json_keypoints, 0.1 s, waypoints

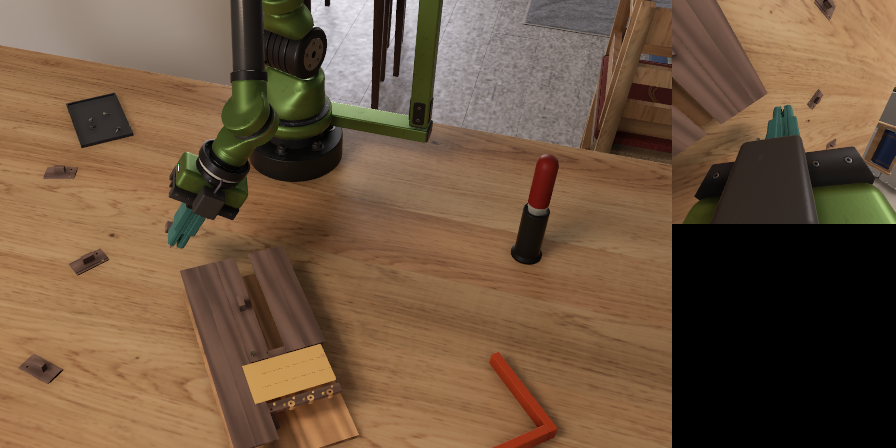R 353 -48 100, 24 -47 -85, 34 -78 52, 2. Camera 1050 395 856, -70 -21 -68, -29 96 1
{"arm": {"points": [323.7, 7.9, 202.1, 348.8, -39.4, 94.1, 356.5, -56.8, 105.8]}}

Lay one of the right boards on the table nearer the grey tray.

{"arm": {"points": [303.3, -13.1, 163.3, 332.9, -66.6, 59.5, 340.4, -81.1, 71.1]}}
